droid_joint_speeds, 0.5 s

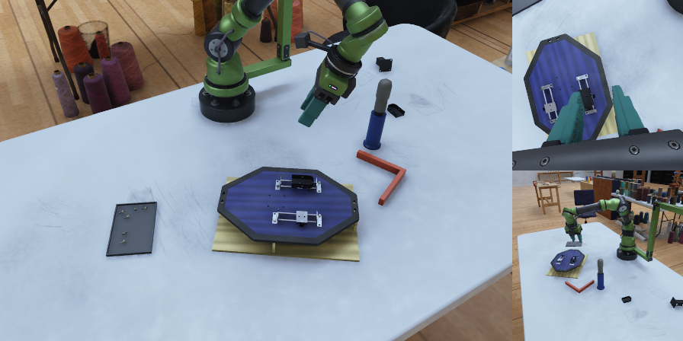R joints -44 38 -59 79 -27 112 -99, 406 -3 227, -27 -32 -91, -77 64 0, 39. Camera 1015 -469 768, -64 36 -68, 49 87 -1

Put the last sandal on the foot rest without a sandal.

[-0.48, -0.47, 0.23, 0.44, -0.16, 0.15, 1.05, 0.59]
